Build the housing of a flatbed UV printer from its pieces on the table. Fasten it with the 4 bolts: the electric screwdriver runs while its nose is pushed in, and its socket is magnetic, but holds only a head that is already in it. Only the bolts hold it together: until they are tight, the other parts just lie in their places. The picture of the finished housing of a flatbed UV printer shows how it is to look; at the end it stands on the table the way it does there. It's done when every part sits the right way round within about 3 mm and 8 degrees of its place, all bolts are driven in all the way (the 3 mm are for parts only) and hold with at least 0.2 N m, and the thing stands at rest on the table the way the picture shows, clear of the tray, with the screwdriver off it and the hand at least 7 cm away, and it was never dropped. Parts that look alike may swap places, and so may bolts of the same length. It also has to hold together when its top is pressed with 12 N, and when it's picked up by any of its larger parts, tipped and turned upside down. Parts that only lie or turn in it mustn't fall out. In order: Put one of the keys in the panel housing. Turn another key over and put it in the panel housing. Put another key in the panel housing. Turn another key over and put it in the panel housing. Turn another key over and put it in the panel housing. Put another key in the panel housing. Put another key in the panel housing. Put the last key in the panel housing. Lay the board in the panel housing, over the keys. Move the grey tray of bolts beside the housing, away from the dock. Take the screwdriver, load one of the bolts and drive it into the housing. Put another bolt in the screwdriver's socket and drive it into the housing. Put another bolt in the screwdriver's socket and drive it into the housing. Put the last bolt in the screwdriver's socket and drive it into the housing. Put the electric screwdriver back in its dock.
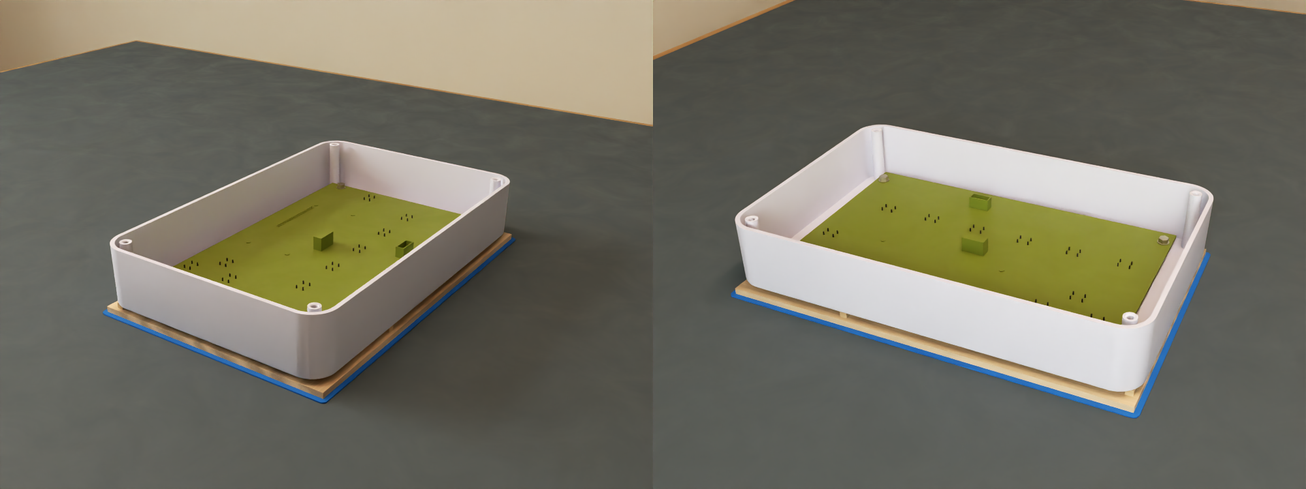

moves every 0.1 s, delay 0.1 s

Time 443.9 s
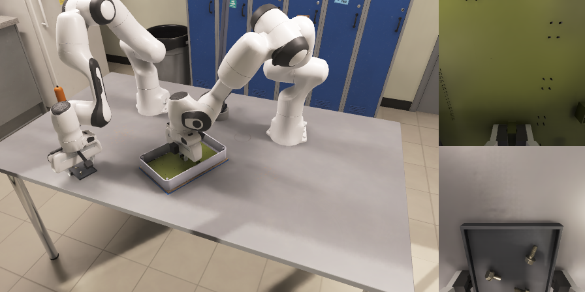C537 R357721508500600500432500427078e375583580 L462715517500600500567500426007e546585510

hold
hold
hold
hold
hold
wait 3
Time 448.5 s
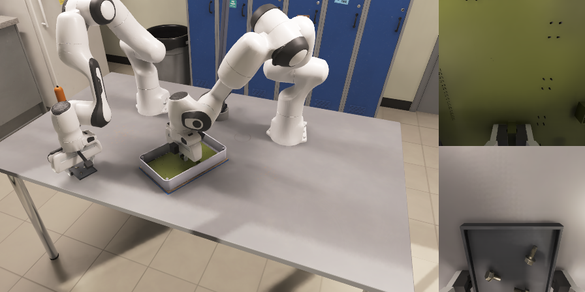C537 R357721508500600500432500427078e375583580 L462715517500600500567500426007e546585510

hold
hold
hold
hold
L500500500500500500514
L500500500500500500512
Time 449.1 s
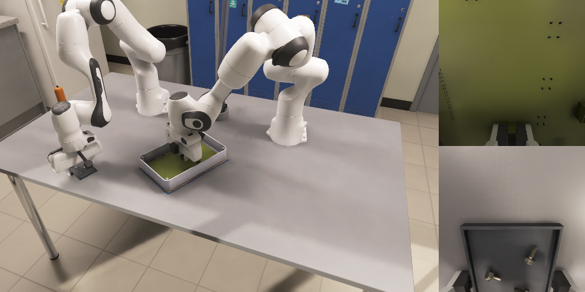C537 R357721508500600500432500427078e375583580 L462715517500600500567500426007e546585510

hold
hold
L500497500
L500487500
L501478498500499500500
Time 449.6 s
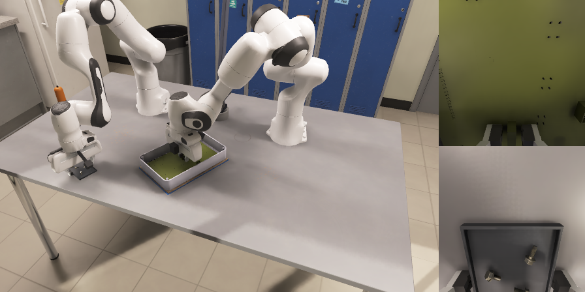C537 R357721508500600500432500427078e375583580 L462715517500600500567500426019e547585510

L500476493500497500500
R500500500500500500500 L501479487500493500500
L504484484501487500500
L506487483501483500500
L508490483500481499500
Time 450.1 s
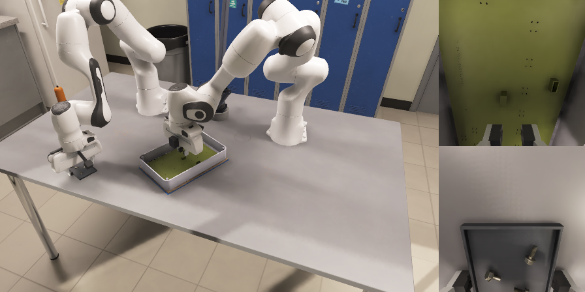C537 R357721508500600500432500427078e375583580 L463704513499600500574500433019e553578514

L508491485500481500500
L509492486500481500500
L511492486500481500500
L511493487500481500500
L512494487500481500500
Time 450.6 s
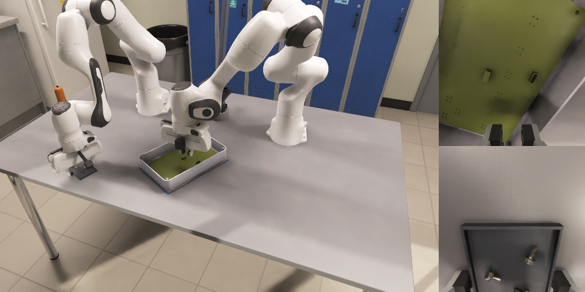C537 R357721508500600500432500427078e375583580 L467699505500600500593500463019e556574518

L512494487500481500500
L513493487500481500500
L513493487500482500500
L513493488500482499500
L514494487500481499500
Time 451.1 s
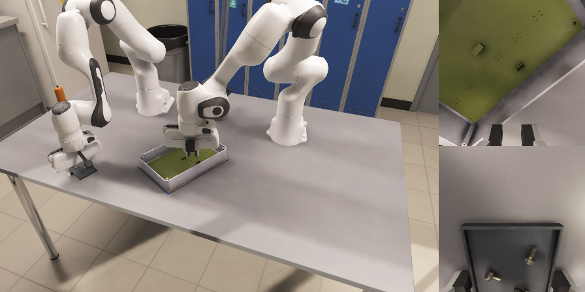C537 R357721508500600500432500427078e375583580 L474696498499600500600501498019e560569523

L515494487500481500500
L516494488500481500500
L515493488500481500500
L515493488500482500500
L516494488500482500500
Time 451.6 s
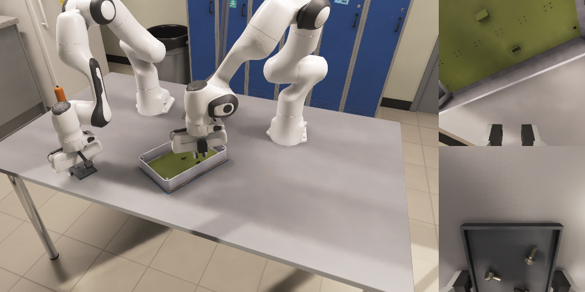C537 R357721508500600500432500427078e375583580 L482692491500600500594501533019e562565529

L516494489500481500500
R500496500 L516494488500481500500
R500485499 L516494489501481500500
R503472498 L517494489500481500500
R511460495 L518494490500481499500
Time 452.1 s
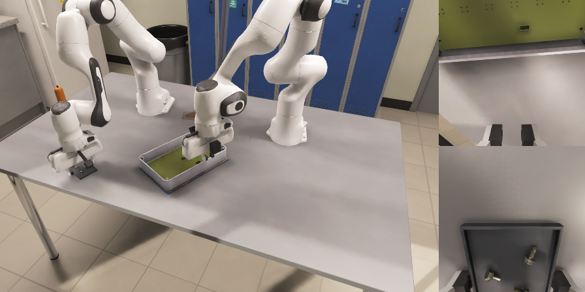C537 R357720508501600501432501427078e375582581 L490689485499600500577501564019e564562536

R521461494 L518494489500481499500
R531468492 L518494489500482500500
R540476491 L519494490500482500500
R545481490 L519493489500481500500
R546484491 L518493489500481500500
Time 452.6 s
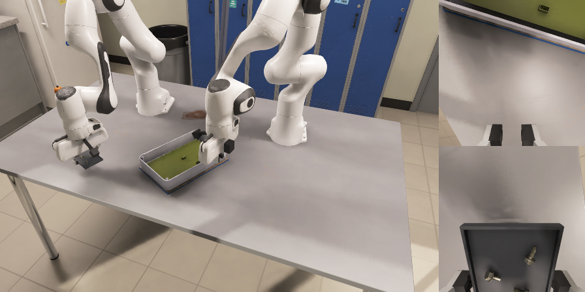C537 R370704505500600500432500427078e384573587 L500686480499600500551500586019e564560542

R545487491 L518494489500481499500
R544488491 L518494490500481499500
R546490490 L518494491500482500500
R547492490 L518494491500482500500
R545494490 L519495491500481500500
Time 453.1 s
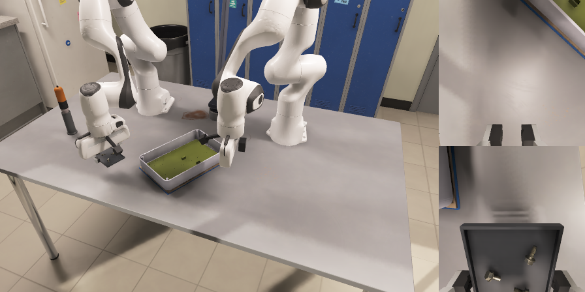C537 R394698500500600500432500427078e393570587 L510683474499600500517500598019e564559548

R545494491 L519495490500481500500
R546494491 L520495490500481500500
R546494490 L521495491500481499500
R545496490 L520495492500481499500
R546496489 L520495491500482500500
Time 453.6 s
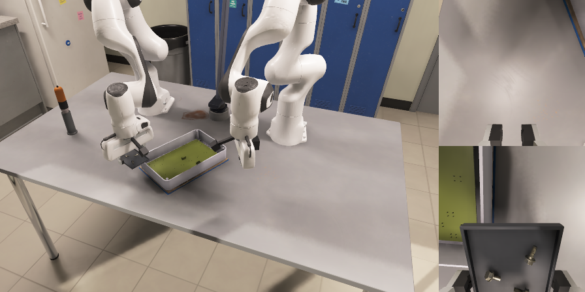C537 R418697495500600500432500427078e400571584 L520680469499600500482500598019e564558551

R547497490 L520494491500482500500
R547496490 L520494492500481500500
R546496491 L520494493500481499500
R546495490 L520494492500481499500
R546497490 L520494492500481500500
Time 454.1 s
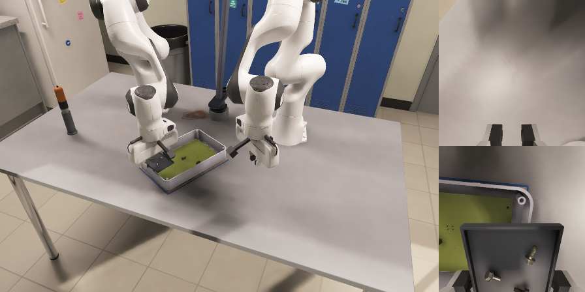C537 R442696490500600500432500427078e407575578 L530677465500600500449500586019e565557554

R546498489 L520494492500481500500e497500505
R546500490 L521495493500482500500
R547500491 L521496494500482500500
R547500492 L522496494500481500500
R547500492 L522495493500481499500
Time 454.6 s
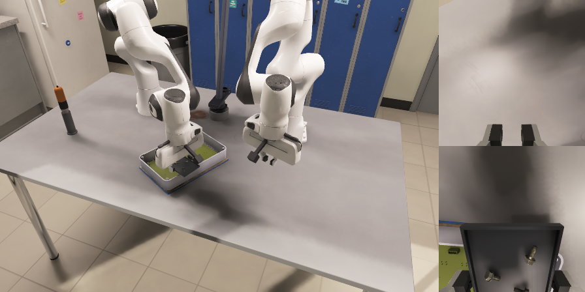C537 R466697485500600501432500427078e416583571 L541675461499600500423499563019e564557556

R546501491 L522495493500481499500
R546503491 L522496494500481500500
R546504491 L522496494500481500500
R546506491 L523495495500482500500
R545507490 L523495496500482500500
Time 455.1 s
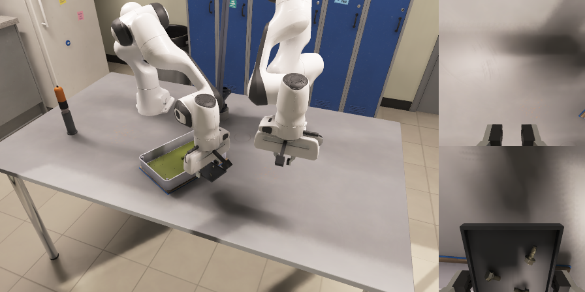C537 R491700481500600501432501427078e427594564 L553672458500600500405500532019e565557557

R543509489 L523496496500481500500
R542513490 L524496496500481500500
R538519492 L524495497500482500500
R530526494 L524494497500481500500
R519529494 L524495497500481500500
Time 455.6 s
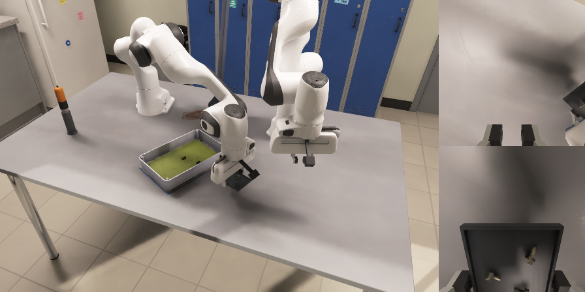C537 R513707476500600501432501427078e441612560 L565670456500600500400500498019e565557557

R509526496 L526495497500482500500
R503518498 L528495498501483500500
R500507499 L533495499500484499500
L534496500500487499500
L529498500
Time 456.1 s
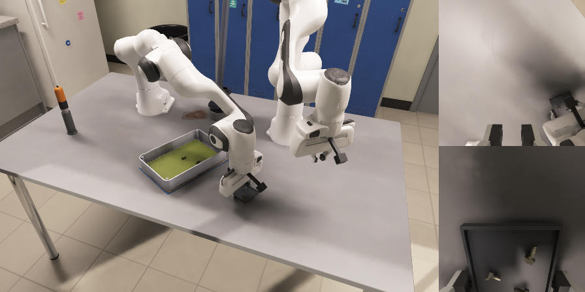C537 R519720475500600500432500427078e446625559 L580667455500600500406500465019e567557557

L521499500e501500496
R500497499 L511500500500500500500
hold
hold
hold
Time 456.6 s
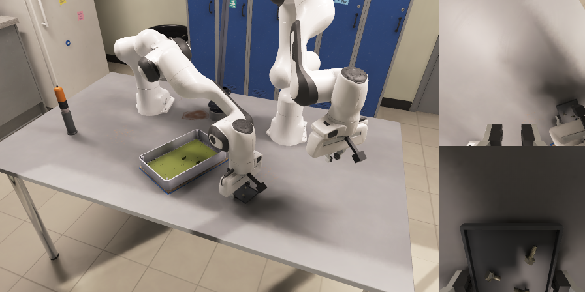C537 R519720474500600500432500427078e446625559 L589667455500600500408500460019e568557556

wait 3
R501498500
R501499500
hold
R500499500
R500499500
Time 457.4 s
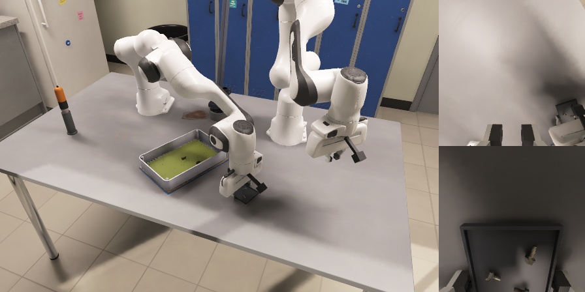C537 R519720474500600500432500427078e447625559 L589667455500600500408500460019e568557556

R500500500
R500500500
R501500500
hold
hold
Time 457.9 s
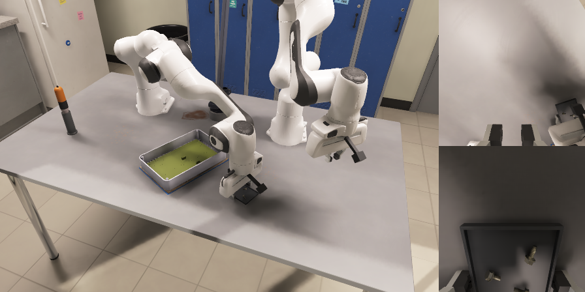C537 R519721474500600500432500427078e447626559 L589667455500600500408500460019e568557556

hold
hold
hold
hold
hold
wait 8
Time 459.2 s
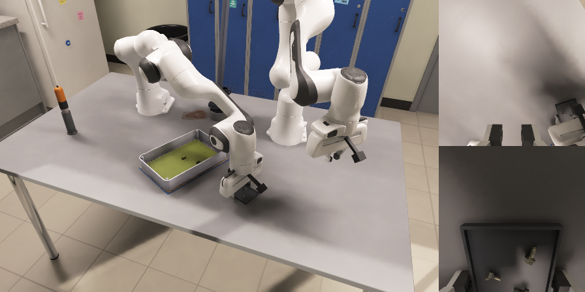C537 R519721475500600500432500427078e447626559 L589667455500600500408500460019e568557556

hold
hold
hold
hold
hold
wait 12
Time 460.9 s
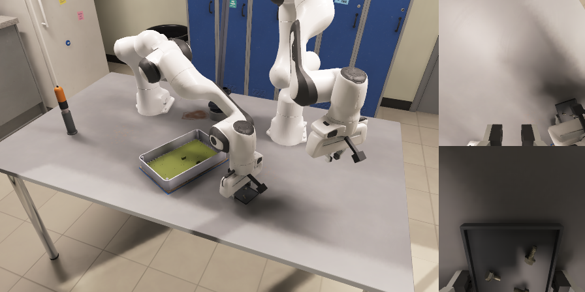C537 R519721475500600500432500427078e447626559 L589667455500600500408500460019e568557556

hold
hold
hold
hold
hold
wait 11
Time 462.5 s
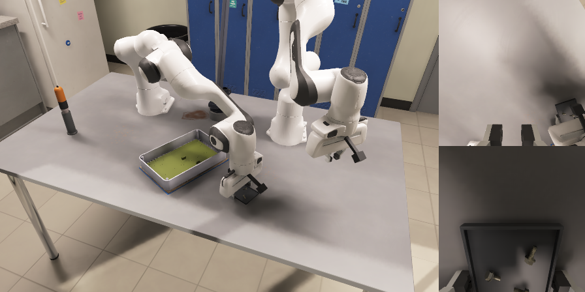C537 R519721475500600500432500427078e447626559 L589667455500600500408500460019e568557556

hold
hold
hold
hold
hold
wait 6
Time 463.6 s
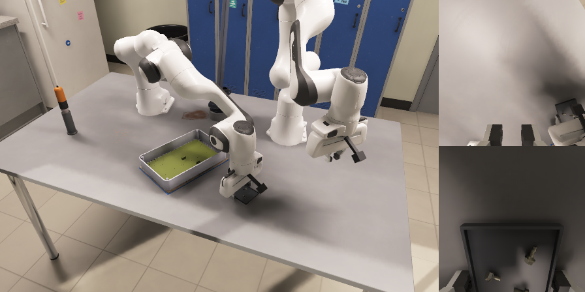C537 R519721475500600500432500427078e447626559 L589667455500600500408500460019e568557556

hold
hold
hold
hold
hold
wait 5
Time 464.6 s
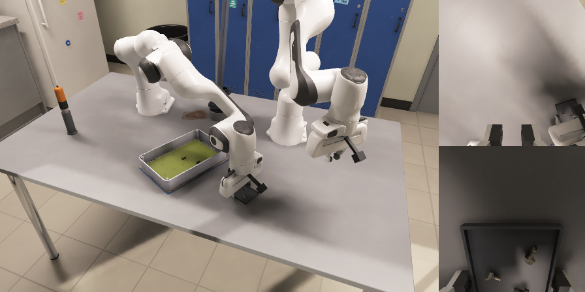C537 R519721475500600500432500427078e447626559 L589667455500600500408500460019e568557556

hold
hold
hold
hold
hold
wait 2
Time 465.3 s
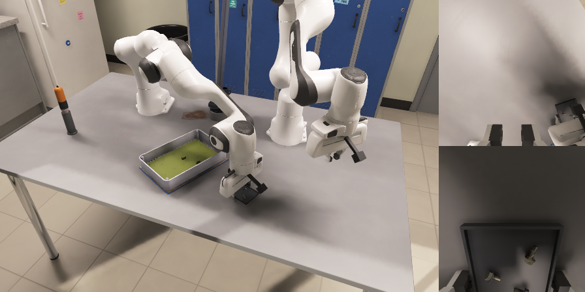C537 R519721475500600500432500427078e447626559 L589667455500600500408500460019e568557556

hold
hold
hold
hold
hold
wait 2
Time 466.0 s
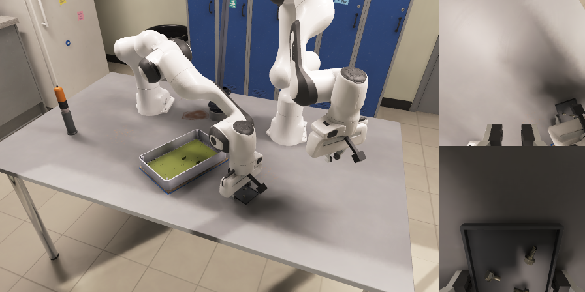C537 R519721475500600500432500427078e447626559 L589667455500600500408500460019e568557556

hold
hold
hold
hold
hold
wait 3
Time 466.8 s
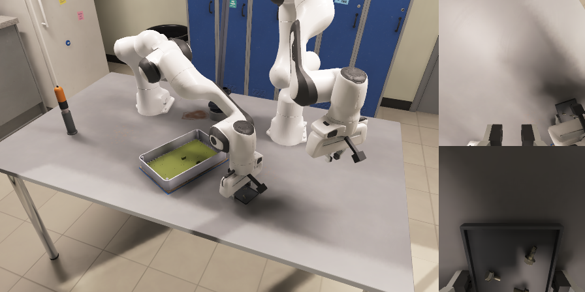C537 R519721475500600500432500427078e447626559 L589667455500600500408500460019e568557556

hold
hold
hold
hold
hold
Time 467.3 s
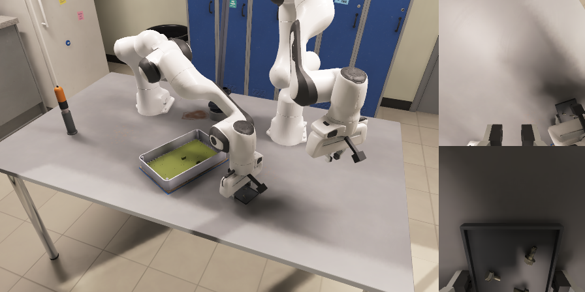C537 R519721475500600500432500427078e447626559 L589667455500600500408500460019e568557556

hold
hold
hold
hold
hold
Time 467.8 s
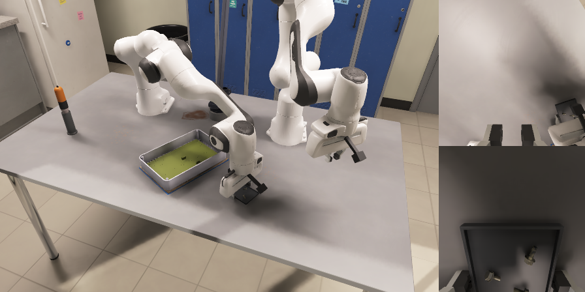C537 R519721475500600500432500427078e447626559 L589667455500600500408500460019e568557556

hold
hold
hold
hold
hold
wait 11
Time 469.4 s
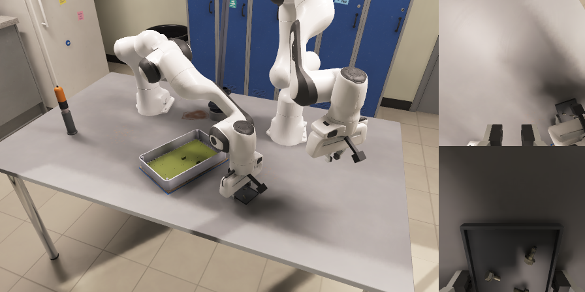C537 R519721475500600500432500427078e447626559 L589667455500600500408500460019e568557556

hold
hold
hold
hold
hold
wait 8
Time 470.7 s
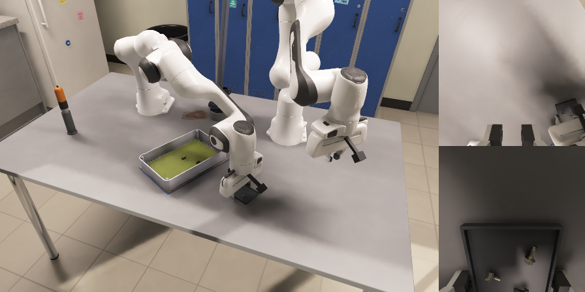C537 R519721475500600500432500427078e447626559 L589667455500600500408500460019e568557556

hold
hold
hold
hold
hold
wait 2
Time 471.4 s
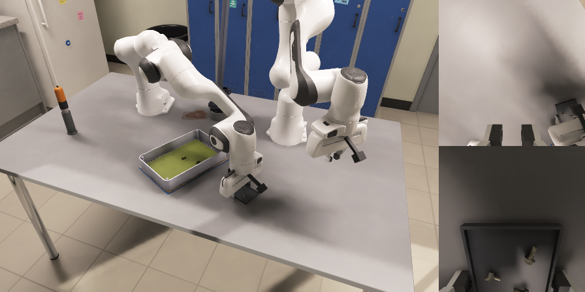C537 R519721475500600500432500427078e447626559 L589667455500600500408500460019e568557556

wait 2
R500502500500500500514
hold
R500500500 L500498500
R499491501 L499490500
R497479502 L498481501500502500500
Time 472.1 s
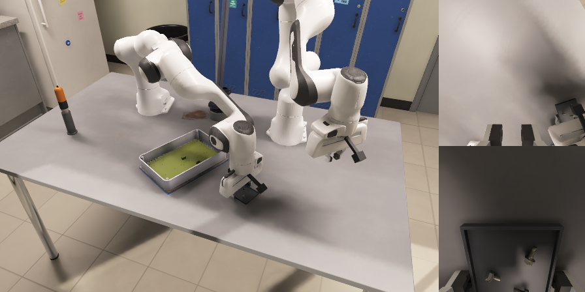C537 R519721475500600500432500427080e447626559 L589666455500600500408500460019e568557556

R489469506500502500500 L494481503500507500500
R477469512501505500496 L489487504500513500500
R465473517501508500500 L484495506500517500500
R459475522501509500494 L482501507501518500500
R456477524501510500500 L481505507501518500500
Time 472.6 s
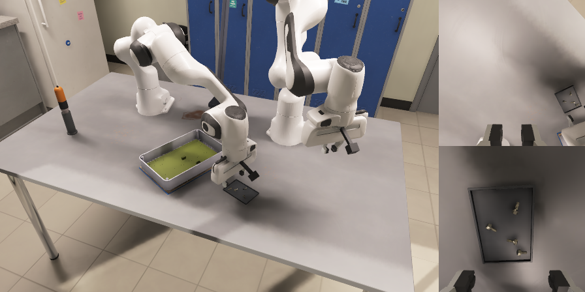C537 R510708479500600500427500431076e439607561 L585659456500600499403500476019e563557562

R455478524501510500500 L480507506500518500503
R453480524501509500500 L479509507500519500500
R452480524501509500497 L478510507500519500500
R452480524501509501500 L478510507500518500496
R452480524501509501500 L478511507500518500495
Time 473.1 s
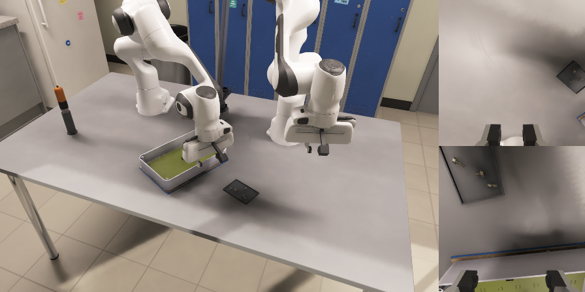C537 R487696491501600499416500445070e426583572 L574663460500600500401500510022e562557565

R453481524501508500500 L478512507500518500500
R453482524502508500497 L477513508500519500500
R454483525502508500500 L476513508500519501500
R453484525501509501500 L476514508499518501500
R453485525501509501500 L476515508499518500500
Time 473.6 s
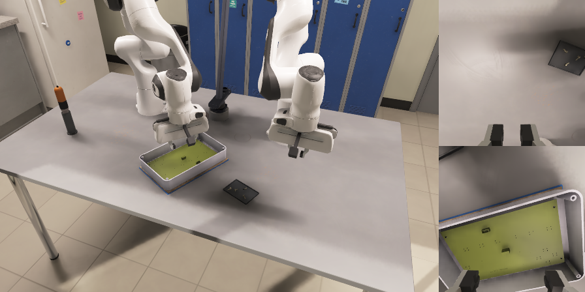C537 R462686504501600500409501459067e417568589 L562670464500600500410500544017e563557565

R453485525501508500497 L476516507500519500500e499500494
R452484525501508500500 L476516507500519500500
R451484525501508501500 L477517507500518500500
R452485525501508501500 L477517508500518500500
R452486525501508500497 L478517508500518500500
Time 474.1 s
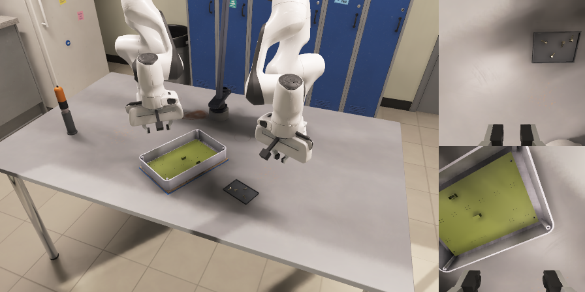C537 R438678517501600499404500473064e414559610 L550678468500600500430500572017e564557561

R453486526501508500507 L476517507500519501500
R453485526501508501500 L476518507500519501500
R454485526501508501500 L477519508500519500500
R454484525501508500497 L477519508499518500500
R453485525501508500507 L477520508499518501500
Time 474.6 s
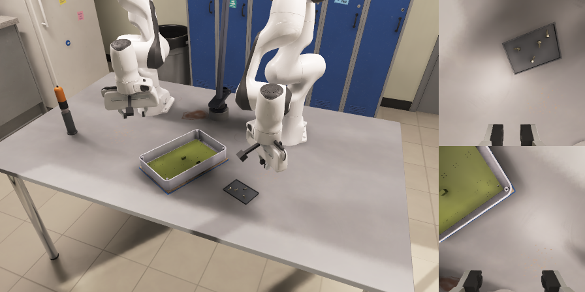C537 R413670530500600499401500487061e414556631 L537687471500600501459500591017e566558552

R451486525501508501500 L478521507500518501500
R451487525501508501500e509504525 L479522506500519500500
R451487525501509500497 L480524506500518500500
R450487525501509500500 L481528505500517501500
R450487525501508501507 L484531505500514501500
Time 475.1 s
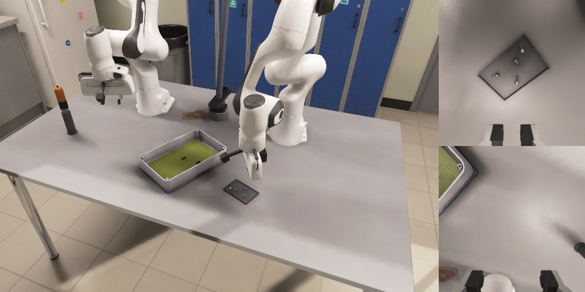C537 R388663543501600500400501501058e417558646 L526699475501600500492500600017e570561536

R451486525501508501500 L490529504500508501500
R452486525501509501500 L495522503500503500500
R451488525500509501500 L499512501
R450490525500509501500
R450491525501508500500
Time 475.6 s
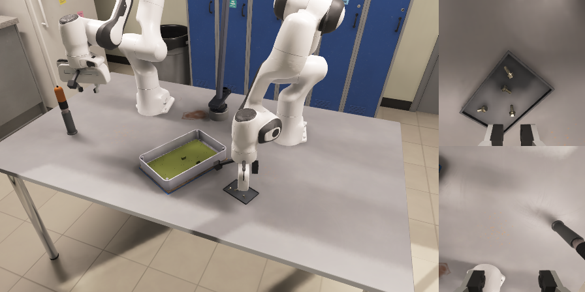C537 R363656556500600499401500516055e420559651 L521711477500600500506500600017e569569522

R450491525501508500500
R451492526501509501500
R452494526501509501500
R453499524501508500500
R457504522500506500500
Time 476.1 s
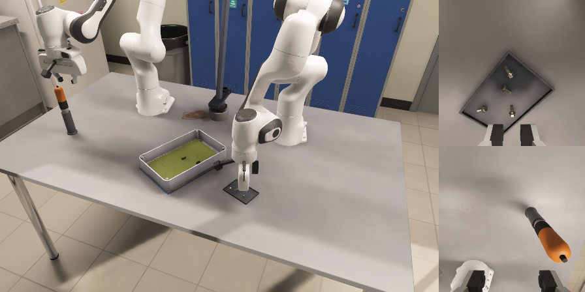C537 R337652569500600500405501531055e417558648 L521711477500600500506500600017e570569522

R468510517
R480511510
R491509505501501501500
hold
hold
